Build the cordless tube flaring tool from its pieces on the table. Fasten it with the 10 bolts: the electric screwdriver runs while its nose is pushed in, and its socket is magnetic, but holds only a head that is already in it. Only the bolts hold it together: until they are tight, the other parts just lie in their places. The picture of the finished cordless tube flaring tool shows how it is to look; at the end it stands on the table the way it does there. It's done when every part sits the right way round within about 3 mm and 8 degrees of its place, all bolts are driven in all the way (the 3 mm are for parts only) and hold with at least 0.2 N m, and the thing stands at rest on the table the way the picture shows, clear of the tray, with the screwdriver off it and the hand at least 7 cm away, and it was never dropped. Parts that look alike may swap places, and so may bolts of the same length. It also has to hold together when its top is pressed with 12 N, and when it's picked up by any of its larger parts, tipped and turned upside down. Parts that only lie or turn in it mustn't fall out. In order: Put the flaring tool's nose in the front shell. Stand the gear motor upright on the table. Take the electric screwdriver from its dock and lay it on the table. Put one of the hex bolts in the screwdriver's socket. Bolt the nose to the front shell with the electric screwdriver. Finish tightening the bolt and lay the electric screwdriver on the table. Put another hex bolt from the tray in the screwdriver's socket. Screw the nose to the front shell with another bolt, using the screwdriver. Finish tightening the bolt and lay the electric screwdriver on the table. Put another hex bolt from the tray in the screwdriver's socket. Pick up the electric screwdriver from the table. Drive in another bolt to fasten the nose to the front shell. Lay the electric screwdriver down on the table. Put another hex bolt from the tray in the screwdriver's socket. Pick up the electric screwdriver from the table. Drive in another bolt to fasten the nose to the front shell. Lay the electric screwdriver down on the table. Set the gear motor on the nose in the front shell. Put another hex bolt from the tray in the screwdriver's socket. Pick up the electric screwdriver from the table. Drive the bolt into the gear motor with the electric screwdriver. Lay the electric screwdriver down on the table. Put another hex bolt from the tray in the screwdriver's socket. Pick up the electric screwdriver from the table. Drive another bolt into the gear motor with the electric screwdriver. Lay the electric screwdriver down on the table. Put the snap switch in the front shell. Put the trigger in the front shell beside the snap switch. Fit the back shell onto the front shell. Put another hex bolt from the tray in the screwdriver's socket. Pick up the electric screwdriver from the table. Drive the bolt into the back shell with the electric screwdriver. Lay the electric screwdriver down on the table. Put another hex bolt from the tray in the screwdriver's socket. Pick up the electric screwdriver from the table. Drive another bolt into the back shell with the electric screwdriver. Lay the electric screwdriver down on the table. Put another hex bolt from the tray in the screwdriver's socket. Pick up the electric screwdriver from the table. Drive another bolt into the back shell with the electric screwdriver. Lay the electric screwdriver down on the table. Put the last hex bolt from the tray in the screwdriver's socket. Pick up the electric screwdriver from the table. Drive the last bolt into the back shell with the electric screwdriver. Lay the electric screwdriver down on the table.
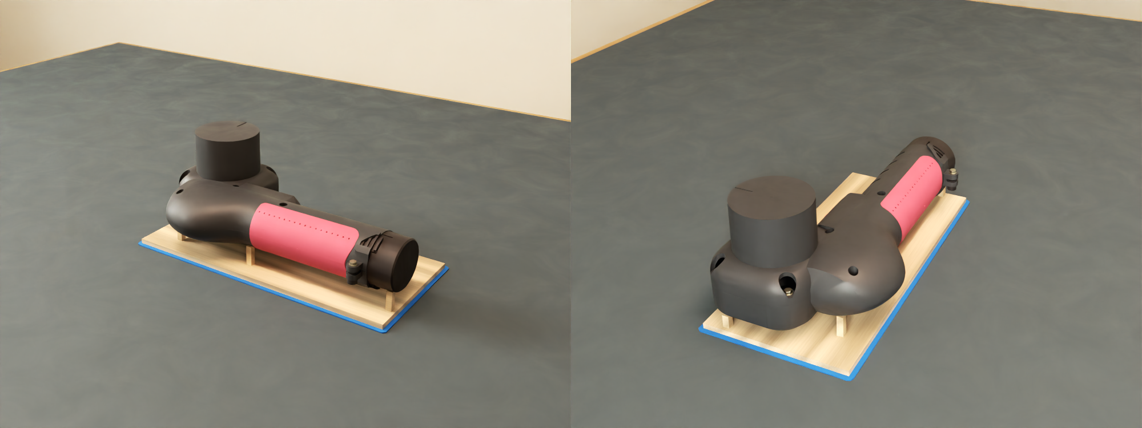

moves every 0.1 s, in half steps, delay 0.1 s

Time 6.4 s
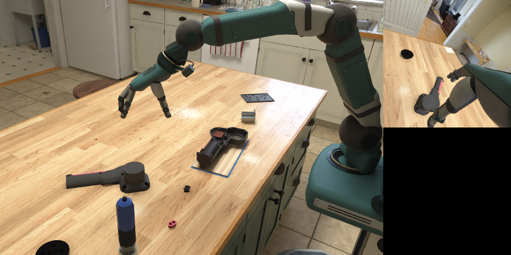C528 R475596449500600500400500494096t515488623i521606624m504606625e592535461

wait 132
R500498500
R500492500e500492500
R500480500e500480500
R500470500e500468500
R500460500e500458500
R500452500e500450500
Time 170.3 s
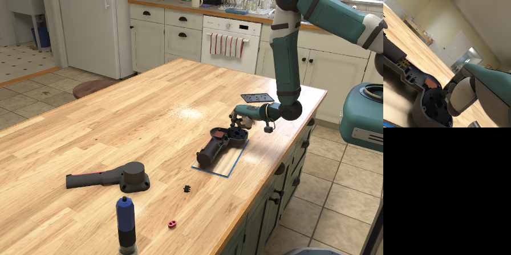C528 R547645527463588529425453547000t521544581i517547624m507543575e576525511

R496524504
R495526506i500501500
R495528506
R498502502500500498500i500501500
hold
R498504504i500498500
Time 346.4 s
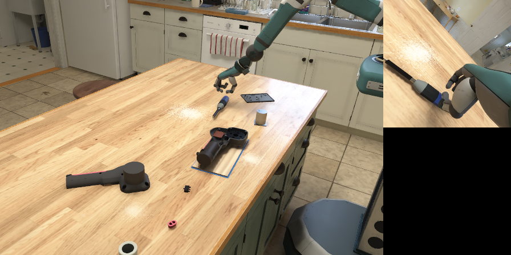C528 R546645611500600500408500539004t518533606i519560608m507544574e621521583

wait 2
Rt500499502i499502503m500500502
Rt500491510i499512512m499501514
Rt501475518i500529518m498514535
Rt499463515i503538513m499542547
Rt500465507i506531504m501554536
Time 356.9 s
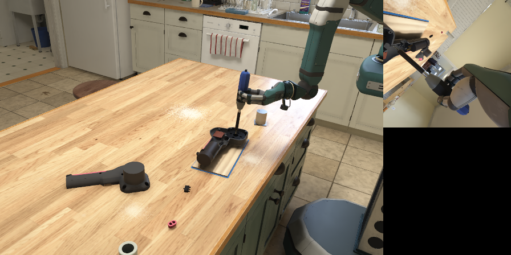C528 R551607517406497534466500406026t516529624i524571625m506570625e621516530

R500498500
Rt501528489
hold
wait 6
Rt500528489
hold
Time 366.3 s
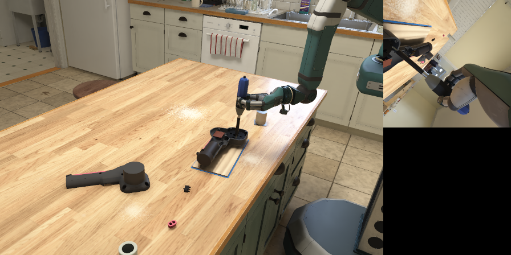C528 R550611517406500533467501406026t515529624i524570625m507570625e620519530

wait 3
Rt502528490
hold
hold
R502500500
R504502500t502529489
R504504500
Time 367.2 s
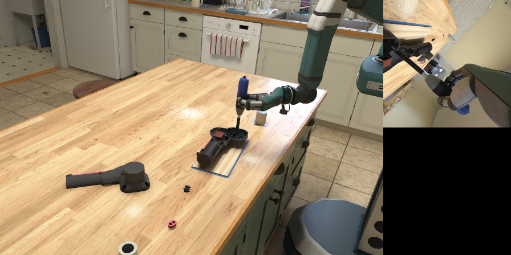C528 R550611517406500533467501406026t515529624i523570625m507570625e620519530

R502506502
R502506502
R502506502i499485496
R502506500
hold
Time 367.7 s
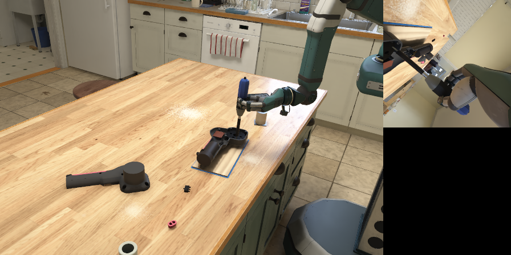C528 R551613517406500533467501406026t515529624i524570625m507570625e619521529

R500498500
hold
hold
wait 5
R500502500
R502502500
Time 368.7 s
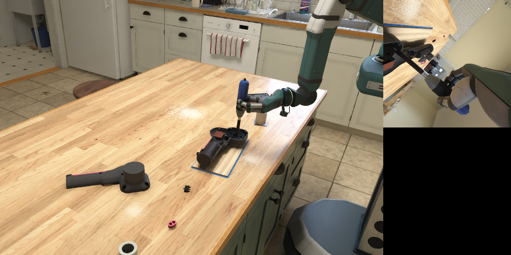C528 R551613517406500533467501406026t515529624i524570625m507570625e619521529

R508502501
R514500501
R516498501
R514498499
R512498499
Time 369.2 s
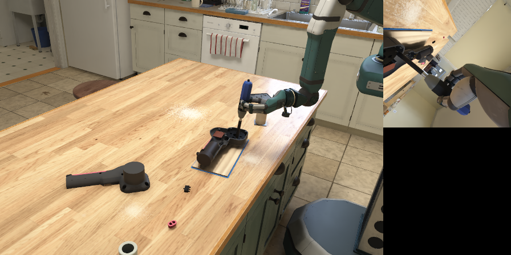C528 R554614517405500533467501406026t516529624i524570625m507570625e619521529

R512498501500500500500m499487496
R512498501
R510498501
R506498501502500498500
R498498500
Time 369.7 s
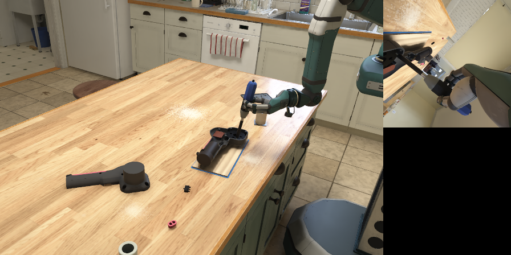C528 R556614517405500532468501405026t516529624i524570625m507569624e619521528

R488496501
R482498502500502500500
R478498502t500529489
R482502500
R490506499
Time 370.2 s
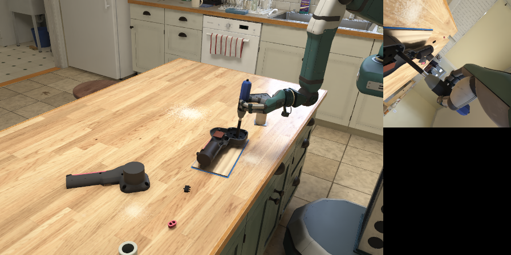C528 R551614517406499533467502406026t516529624i524570625m507570625e619521529

R498508500
R502510500
R502512500
R502510500500500498500
Ri498484495
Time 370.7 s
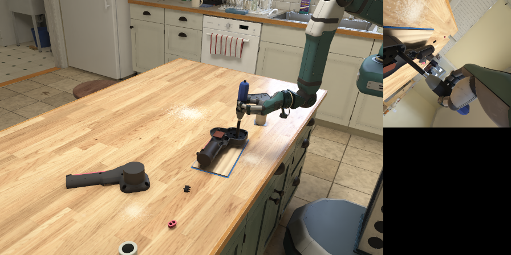C528 R551615517406499533467501406026t514529624i524570625m506570625e618523529

hold
R502508502t503529489
hold
R502508500
R502508500
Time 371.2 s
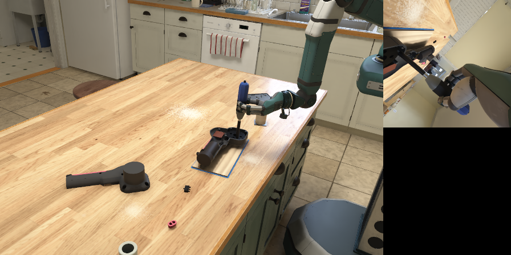C528 R551615517406499533467501406026t514529624i524570625m506570625e618523529

hold
R502508502
hold
R502508502
R500508500t504529489
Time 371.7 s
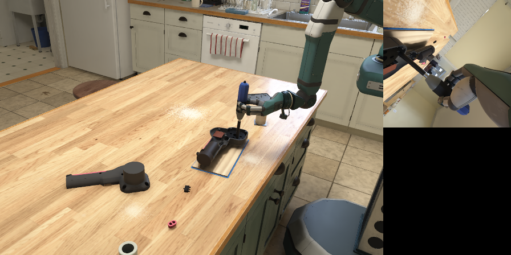C528 R551616517406499533467501406026t514529624i524570625m506570625e618523529

hold
hold
hold
hold
hold
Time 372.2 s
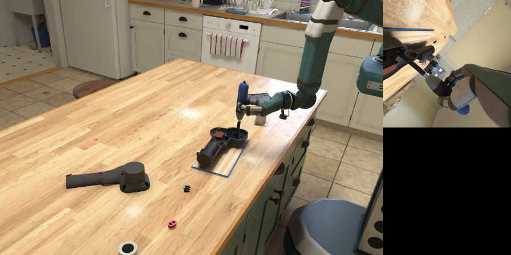C528 R551616517406499533467501406026t514529624i524570625m506570625e618524529

hold
hold
R504506502
hold
hold
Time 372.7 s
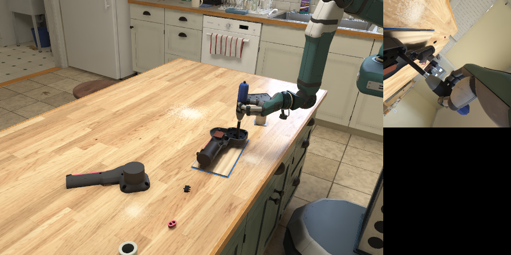C528 R551616517406499533467501406026t514529624i524570625m506570625e618524529

hold
R502508500t504529489
R500508502
R500508502
R502508502
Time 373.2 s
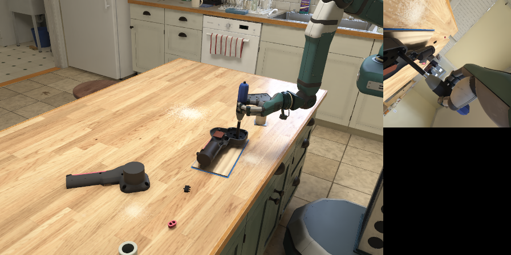C528 R551616517406499533467501406026t514529624i524570625m506570625e618524529

hold
R502508500
R502508500
hold
R504510502t505529489
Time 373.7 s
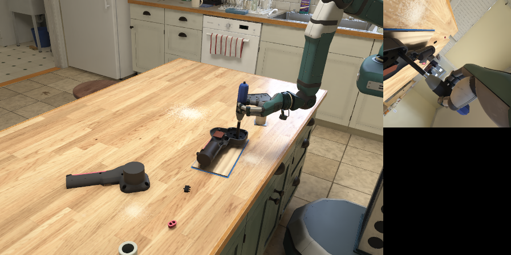C528 R551616517406499533467501406026t514529624i524570625m506570625e618524529

hold
R502510502
hold
hold
R502510500
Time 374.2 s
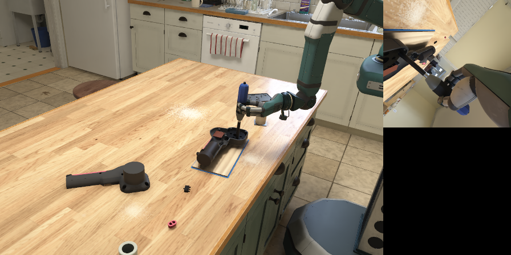C528 R551617517406499533467501406026t514529624i524570625m506570625e617525529

hold
hold
hold
hold
hold
